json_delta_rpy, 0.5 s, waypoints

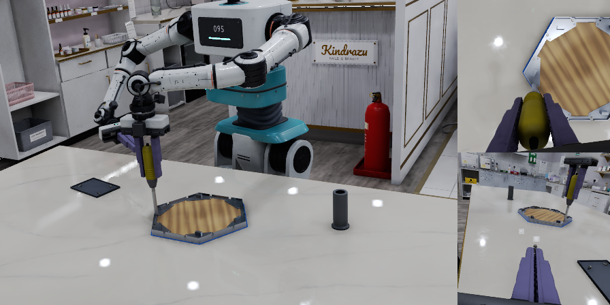R 364 -250 81, 17 96 -23, 98 -18 0, 2. L 574 120 141, 0 1 -100, -43 90 1, 34. Base. Camera 1464 1358 721, -66 -68 -34, -70 71 -7

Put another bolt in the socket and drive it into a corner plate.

{"right": {"position": {"x": 0.4, "y": -0.1, "z": -0.5}, "rotation": {"roll": 0.0, "pitch": 0.1, "yaw": 0.0}, "grip": 0.00}, "left": {"position": {"x": 1.0, "y": -0.6, "z": 0.0}, "rotation": {"roll": -0.3, "pitch": 0.0, "yaw": 62.5}, "grip": 0.19}, "base": {"forward": -0.7, "left": 0.0, "turn_left": 0.0}}
